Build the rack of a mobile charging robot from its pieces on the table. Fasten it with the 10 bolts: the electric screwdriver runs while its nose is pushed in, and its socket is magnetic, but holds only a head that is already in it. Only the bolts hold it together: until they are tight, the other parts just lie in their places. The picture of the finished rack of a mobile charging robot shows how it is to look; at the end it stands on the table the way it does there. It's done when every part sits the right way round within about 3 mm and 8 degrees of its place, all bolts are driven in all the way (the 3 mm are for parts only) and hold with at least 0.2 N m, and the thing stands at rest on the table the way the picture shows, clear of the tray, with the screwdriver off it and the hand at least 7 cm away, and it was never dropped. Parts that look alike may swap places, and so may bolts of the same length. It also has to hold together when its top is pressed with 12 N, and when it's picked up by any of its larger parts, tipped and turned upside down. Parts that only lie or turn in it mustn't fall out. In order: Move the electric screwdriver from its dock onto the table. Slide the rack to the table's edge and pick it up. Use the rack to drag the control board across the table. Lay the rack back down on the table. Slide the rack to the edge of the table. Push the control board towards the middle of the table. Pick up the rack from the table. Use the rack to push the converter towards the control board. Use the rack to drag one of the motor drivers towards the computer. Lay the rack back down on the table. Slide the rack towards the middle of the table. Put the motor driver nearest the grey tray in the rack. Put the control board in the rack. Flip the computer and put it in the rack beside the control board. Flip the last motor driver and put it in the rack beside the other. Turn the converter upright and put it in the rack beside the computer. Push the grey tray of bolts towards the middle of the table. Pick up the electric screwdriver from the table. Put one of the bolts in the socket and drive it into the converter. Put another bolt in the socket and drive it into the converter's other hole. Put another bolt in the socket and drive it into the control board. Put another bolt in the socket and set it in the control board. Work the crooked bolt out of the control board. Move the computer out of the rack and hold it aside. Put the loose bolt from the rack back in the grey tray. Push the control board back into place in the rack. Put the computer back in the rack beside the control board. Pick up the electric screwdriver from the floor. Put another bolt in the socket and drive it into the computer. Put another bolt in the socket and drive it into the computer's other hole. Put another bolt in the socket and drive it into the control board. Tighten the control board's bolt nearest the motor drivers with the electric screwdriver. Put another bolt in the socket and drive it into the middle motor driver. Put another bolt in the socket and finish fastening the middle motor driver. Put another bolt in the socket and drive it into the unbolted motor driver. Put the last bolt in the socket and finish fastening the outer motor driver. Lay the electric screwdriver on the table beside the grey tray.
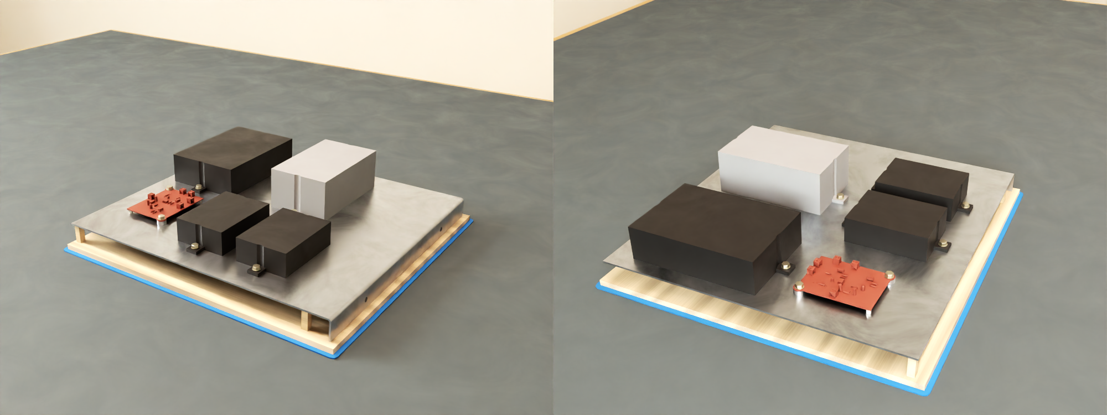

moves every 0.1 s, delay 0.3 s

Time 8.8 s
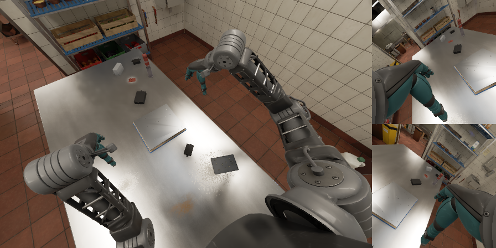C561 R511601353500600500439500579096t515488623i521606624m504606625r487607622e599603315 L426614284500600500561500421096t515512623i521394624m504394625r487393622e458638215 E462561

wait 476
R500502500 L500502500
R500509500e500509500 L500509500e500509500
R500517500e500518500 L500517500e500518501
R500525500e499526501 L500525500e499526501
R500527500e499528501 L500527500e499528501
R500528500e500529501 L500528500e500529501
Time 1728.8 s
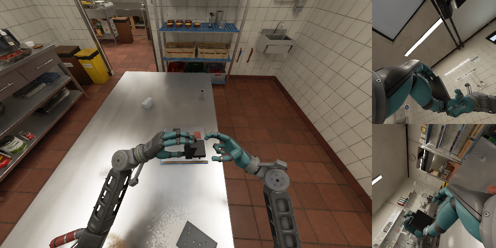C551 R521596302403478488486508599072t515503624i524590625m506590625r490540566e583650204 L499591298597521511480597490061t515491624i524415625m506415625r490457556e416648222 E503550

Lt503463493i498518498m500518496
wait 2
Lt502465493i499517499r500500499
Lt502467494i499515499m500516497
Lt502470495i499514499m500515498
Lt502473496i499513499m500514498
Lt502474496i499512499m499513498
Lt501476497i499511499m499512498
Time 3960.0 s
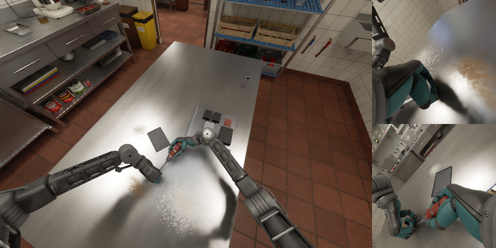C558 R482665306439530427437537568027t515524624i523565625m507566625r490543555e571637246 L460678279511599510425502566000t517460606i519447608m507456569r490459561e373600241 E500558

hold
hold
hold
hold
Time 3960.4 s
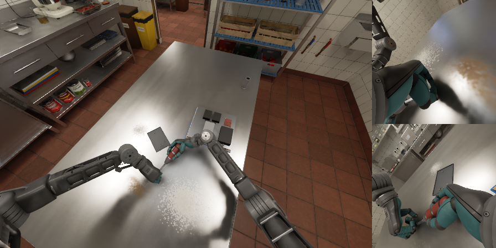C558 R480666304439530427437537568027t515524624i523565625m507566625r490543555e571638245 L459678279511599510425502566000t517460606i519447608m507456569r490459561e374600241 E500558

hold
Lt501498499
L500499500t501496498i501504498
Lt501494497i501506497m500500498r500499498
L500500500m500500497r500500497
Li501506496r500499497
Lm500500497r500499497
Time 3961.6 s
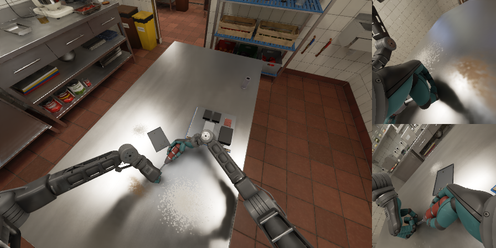C558 R480666304439530427437537568027t515524624i523565625m507566625r490543555e571638245 L460678279511599510425502566000t518460606i519448608m507455564r490457556e373600241 E500558

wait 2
R499499499
R498499498
R497500497 L500499500
R497500497 L500499500501500499500
R497499497i498486495 L500499501503500497500
R497499496 L500499501505500495500
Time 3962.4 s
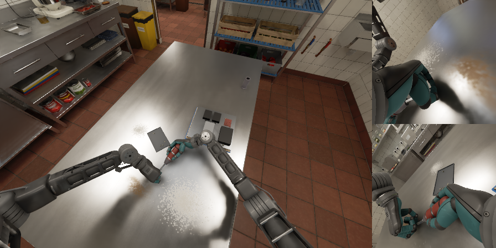C558 R480666303439530427437537568027t515524624i523565625m507566625r490543555e571638244 L460678279511599510425502566000t518460606i519448608m507455563r490457556e374600241 E500558

R496500496 L499499501507500494500
R495501495 L500499501508500493500
R495500494 L500499501509500492500
R494500493 L501499502508500493500
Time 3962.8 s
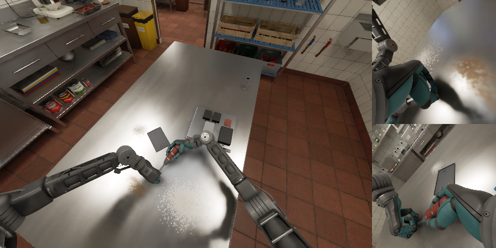C558 R479666303439530427437536568027t515524624i523565625m507566625r490543555e571638244 L459678279515598514425502566000t519460606i519448608m507455563r490457556e372600239 E500558

R494500493e503501499
R495501494 L502500503
L502499504t499494497
hold
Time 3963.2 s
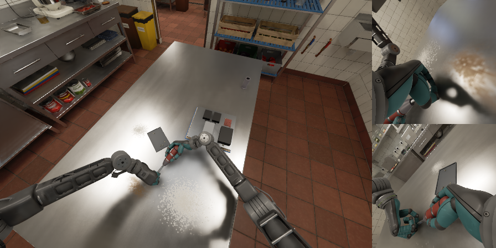C558 R478666301438530427437536569027t515524624i523565625m507566625r490543555e571639243 L459678279524594524425502566000t519460606i519448608m507455563r490457556e369598234 E500558

Lt498495497i500503499
Rt506531489 Lt499495497i500502500m500500502r500500501
hold
Lt500494496i501503499
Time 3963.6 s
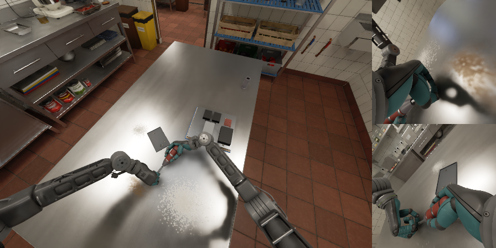C558 R477665301438531427437536569027t514524624i523565625m507566625r490543555e572639243 L459678279524594524425502567000t519460607i520449606m507455563r490457556e369598234 E500558

Lt499495497i500502500
hold
R499501498 Lm500501501r500501501
R500501500
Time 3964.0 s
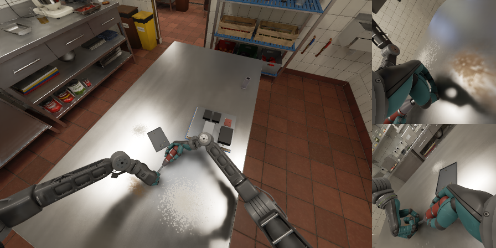C558 R477666301438531428437536569027t514524624i523565625m507566625r490543555e572639243 L459678279524594524425502566000t519460607i520449606m507455564r490457557e369598234 E500558

R501500500 Lt499498498i500499500m500501503r500501503
R501500500 Lt499502499i499494501m500502504r500501505
Lt499506500i499491501m499500507r500502507
Lt499507501i499491502r500501505
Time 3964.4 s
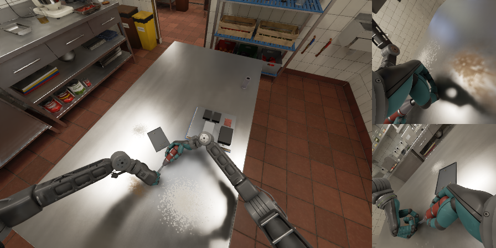C558 R478666302438530427437536569027t515524624i523565625m507566625r490543555e572638243 L459678279524594524425502566000t519460607i519449606m507456565r490458558e369598234 E500558

R499500499 Lt499506500i499493501m500499504r500500503
Lt498504500i499498501m500500502
Lt499501500m500500502r500500501
Lt500499500i500501500
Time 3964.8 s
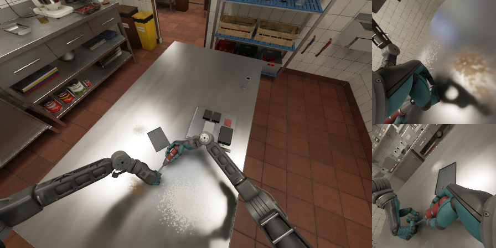C558 R478666301439530427437537568027t516524624i523565625m507566625r490543555e572638244 L460677280524594525425502566002t518466607i518440608m506456572r490460565e369598234 E500558

hold
R500499501
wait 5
Rt503531489
hold
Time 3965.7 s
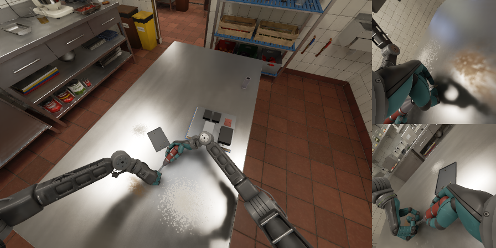C558 R478666301439530427437537568027t516524624i523565625m507566625r490543555e572638244 L460677280524594525425502566004t518467606i518439608m506456574r490460566e369598234 E500558

hold
hold
hold
hold
hold
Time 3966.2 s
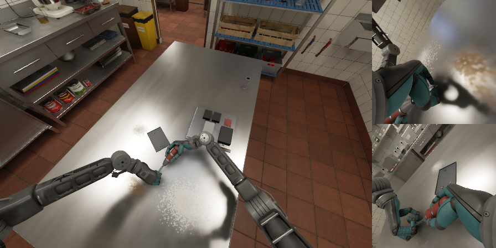C558 R478666301439530427437537568027t515524624i523565625m507566625r490543555e572638244 L460677280524594525425502566004t518467606i518439608m506456574r490460566e369598234 E500558

hold
hold
hold
hold
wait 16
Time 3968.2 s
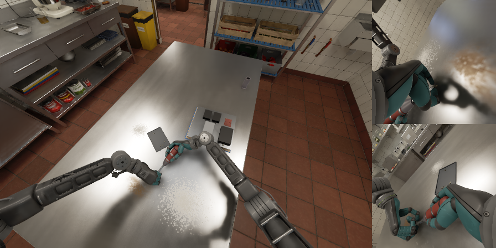C558 R478666301439530427437537568027t515524624i523565625m507566625r490543555e572638244 L460677280524594525425502566004t518467606i518439608m506456574r490460566e369598234 E500558

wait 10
Ri499487496
hold
hold
hold
hold
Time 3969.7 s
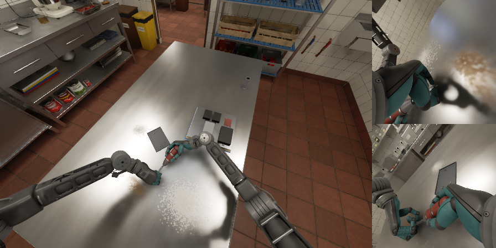C558 R478666301439530427437537568027t515524624i524565625m507566625r490543555e572638244 L460677280524594525425502566004t518467606i518439608m506456574r490460566e369598234 E500558

Lt500499500i500502500
R505494505 Lt500499499i500503499m500500499r500500499
R510487512 Lt501496498i501505498m500500497r500500497
R516477516502500498500 Lt500494497i501506497
R520471516504501496500 L501499501t500500501i500499501m500500501r500500501
R527467516506502493500 L500491500
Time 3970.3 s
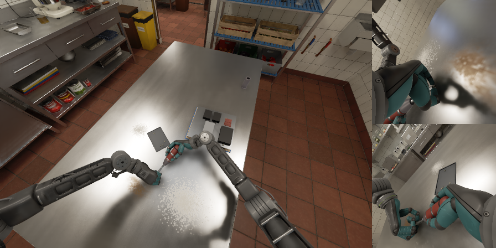C558 R479664303439530427437537568027t515524624i524565625m507566625r490543555e572638244 L460677280524594525425502566002t518466606i518441608m506457574r490460566e369598234 E500558

R534467516508502490500 L500481500
R540469520510503488500 L501479507498495501500
R544475523511503487500 L502484516496490502500
R546478524512503487500e531479510 L503491522495486503500
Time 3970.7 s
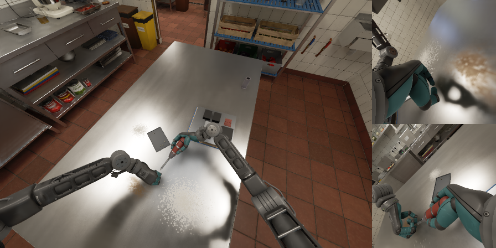C558 R489653309440539430441537572027t515524624i524565625m507566625r490543555e578635248 L460675280524594525425502566000t518464606i518441608m506457574r490460566e369598234 E500558

R545478523512503486500 L502496523494484504500
R544477522512503486500 L502499524494483504500
R544476522512503486500i497487496 L502500524494483504500
R544475522512503486500 L502500524494483503500
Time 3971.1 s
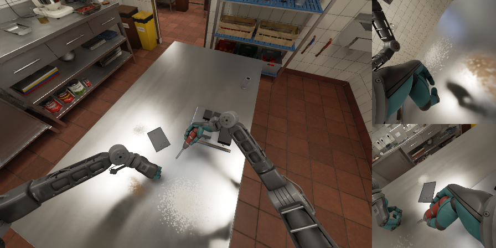C558 R507644319446560441451534580027t515524624i524565625m507566625r490543555e590628252 L460669286518596523416503554001t518465606i518441608m506457574r490460566e369596236 E500558

R544474522512503486500t504531489 L502500524493484502500
R544475522512503486500 L502500525493483502500
R544477522513504485500 L502500525493483502500e508501513
R543480522513504485500 L502500524493483501500
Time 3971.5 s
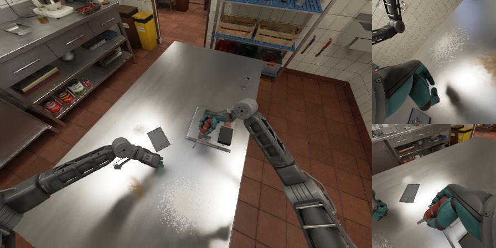C558 R525635328458579455461529588027t515524624i523565625m507566625r490543555e600619255 L461670296508598516405502532001t518465606i518441608m506457574r490460566e372598240 E500558

R542483522513503485500 L501500524493483501500
R542488521513503485500m499485494 L502500524493483500500
R541492521513504485500t503531489 L502500524493483500500
R538497520512504486500 L503501524493484499500
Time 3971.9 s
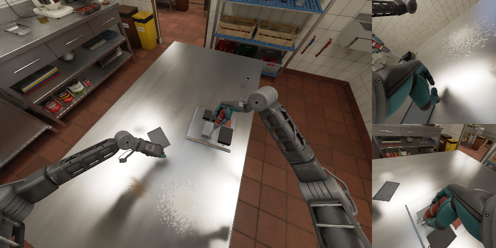C558 R544627338474593473471519594027t516524624i523566625m507566625r490543555e608611256 L461670305503600507400503508001t518465606i518441608m506457574r490460566e375599245 E500558

R533502518510503488500 L502500525493484499500
R527510515507502492500 L502500526493483499500
R521518512504501495500t502531489 L501500526493483499500
R515522509 L502500524494483498500e508500510
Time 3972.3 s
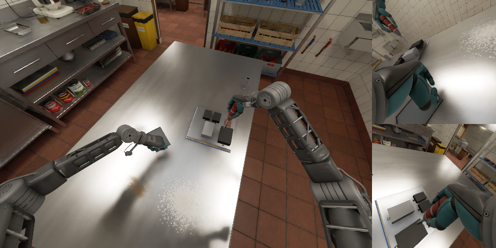C558 R561625347493599491478507597027t516524624i523566625m506566625r490543555e614606255 L462670315503600497401503485001t518465606i518441608m506457574r490460566e379601250 E500558

R512519507501500499500 L502500522494483497500
R507512505 L501500522494483497500
L501500522494484497500
L502500519495487497500
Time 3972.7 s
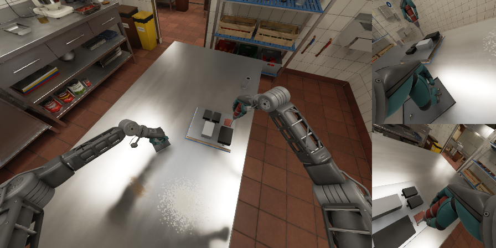C558 R569632352499600496480504598027t516524624i523566625m506566625r490543555e615606253 L463670324508599488408502461001t518465606i518441608m506457574r490460566e383601254 E500558

L501500514497490498500
L501500507499495499500
Rt502531489 L500501503500498500500
hold
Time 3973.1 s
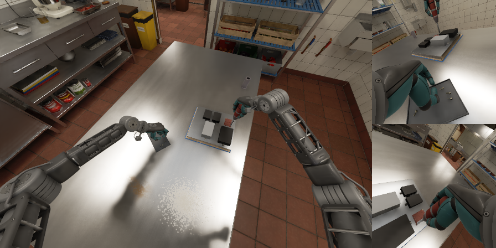C558 R571634353499600496480503598027t516524624i523566625m506566625r490543555e615607252 L464669332515597482418502443001t518465606i518441608m506457574r490460566e387602257 E500558

L500500500
hold
R501499500
hold
Rt501531489
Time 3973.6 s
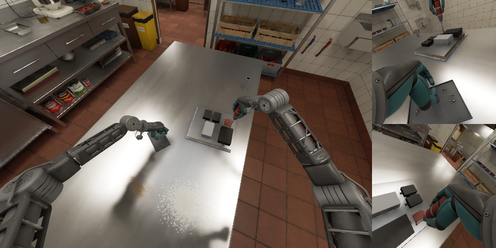C558 R571634353499600496480503598027t516524624i523566625m506566625r490543555e616607252 L464670334516597482420502440001t518465606i518441608m506457574r490460566e387602258 E500558

Ri499486496
hold
hold
Rt503531489
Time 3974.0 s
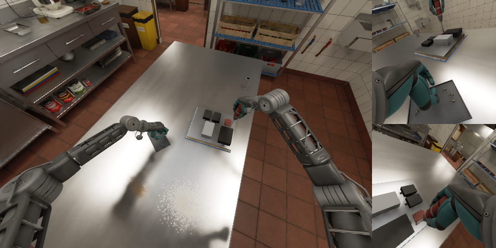C558 R571634353499600496480503598027t515524624i523566625m506566625r490543555e616607252 L464670333516597482420502440001t518465606i518441608m506457574r490460566e387602257 E500558

hold
hold
hold
hold
hold
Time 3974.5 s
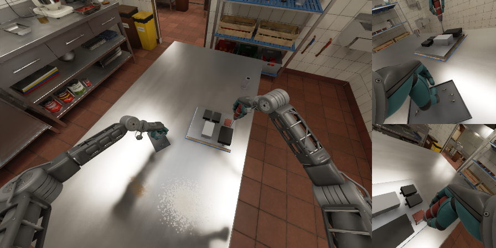C558 R571634353499600496480503598027t514524624i524565625m507566625r490543555e616607252 L464670333516597482420502440001t518465606i518441608m506457574r490460566e387602257 E500558

hold
Rt504531489
hold
hold
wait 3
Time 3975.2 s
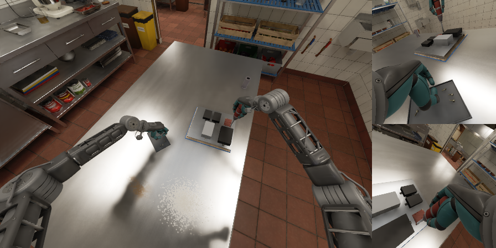C558 R571634353499600496480503598027t515524624i524565625m507566625r490543555e616607252 L464670333516597482420502440001t518465606i518441608m506457574r490460566e387602257 E500558

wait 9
Rt504531489i497486495
hold
hold
hold
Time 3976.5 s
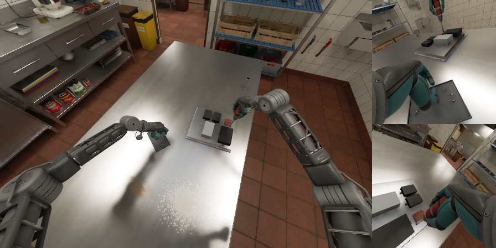C558 R571634353499600496480503598027t515524624i524565625m507566625r490543555e616607252 L464670333516597482420502440001t518465606i518441608m506457574r490460566e387602257 E500558

hold
hold
hold
hold
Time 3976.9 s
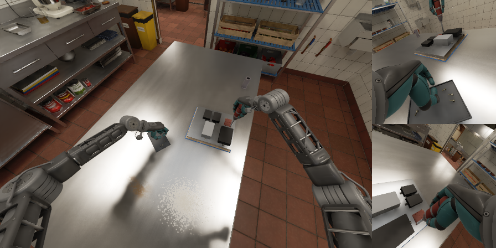C558 R571634353499600496480503598027t516524624i524565625m507566625r490543555e616607252 L464670333516597482420502440001t518465606i518441608m506457574r490460566e387602257 E500558

hold
Rt502531489
hold
hold
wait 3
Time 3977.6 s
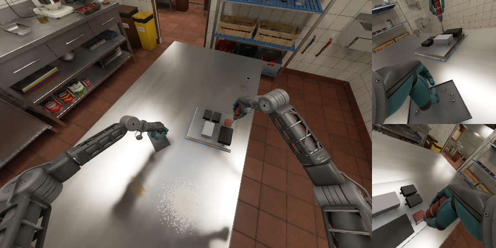C558 R571634353499600496480503598027t516524624i524565625m507566625r490543555e616607252 L464670333516597482420502440001t518465606i518441608m506457574r490460566e387602257 E500558

hold
hold
hold
hold
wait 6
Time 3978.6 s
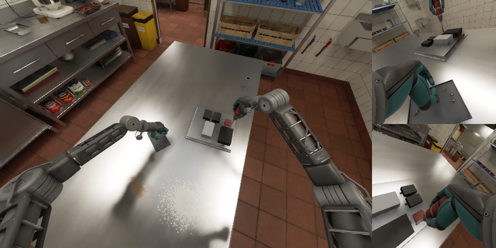C558 R571634353499600496480503598027t516524624i524565625m507566625r490543555e616607252 L464670333516597482420502440001t518465606i518441608m506457574r490460566e387602257 E500558

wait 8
Rt502531489
hold
hold
hold
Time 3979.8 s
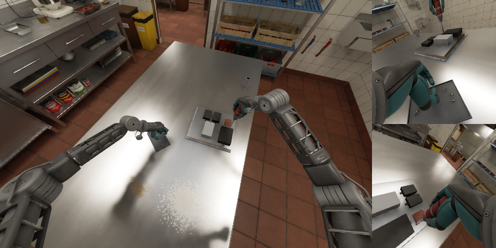C558 R571634353499600496480503598027t516524624i524565625m507566625r490543555e616607252 L464670333516597482420502440001t518465606i518441608m506457574r490460566e387602257 E500558

hold
hold
hold
hold
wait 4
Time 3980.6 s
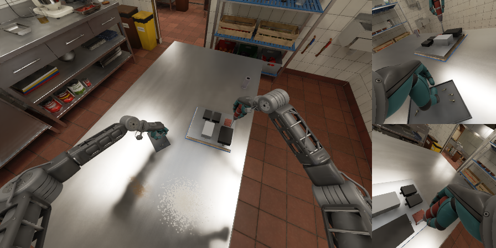C558 R571634353499600496480503598027t515524624i524565625m507566625r490543555e616607252 L464670333516597482420502440001t518465606i518441608m506457574r490460566e387602257 E500558

hold
hold
hold
hold
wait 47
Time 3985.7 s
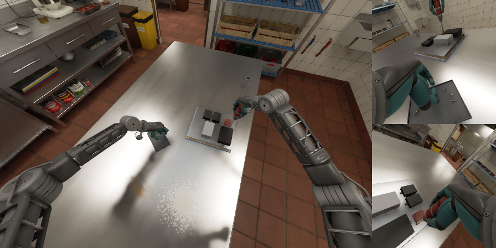C558 R571634353499600496480503598027t515524624i524565625m507566625r490543555e616607252 L464670333516597482420502440001t518465606i518441608m506457574r490460566e387602257 E500558

hold
hold
hold
hold
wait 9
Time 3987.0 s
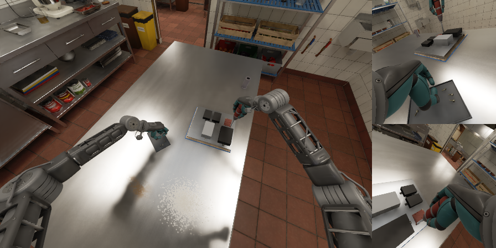C558 R571634353499600496480503598027t515524624i524565625m507566625r490543555e616607252 L464670333516597482420502440001t518465606i518441608m506457574r490460566e387602257 E500558

hold
hold
hold
hold
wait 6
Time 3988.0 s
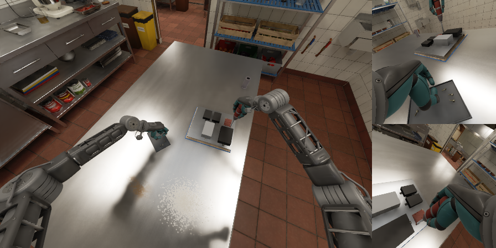C558 R571634353499600496480503598027t515524624i524565625m507566625r490543555e616607252 L464670333516597482420502440001t518465606i518441608m506457574r490460566e387602257 E500558

hold
hold
hold
hold
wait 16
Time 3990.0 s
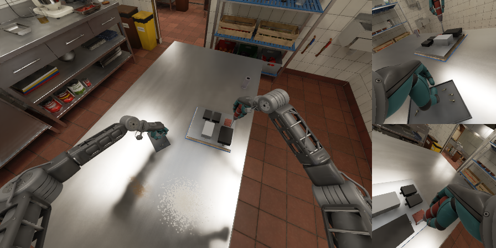C558 R571634353499600496480503598027t515524624i524565625m507566625r490543555e616607252 L464670333516597482420502440001t518465606i518441608m506457574r490460566e387602257 E500558

hold
hold
hold
hold
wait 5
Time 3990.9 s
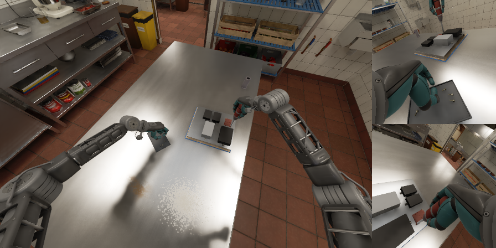C558 R571634353499600496480503598027t515524624i524565625m507566625r490543555e616607252 L464670333516597482420502440001t518465606i518441608m506457574r490460566e387602257 E500558

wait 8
R500499501
hold
R500500501
R500501501
hold
hold
hold
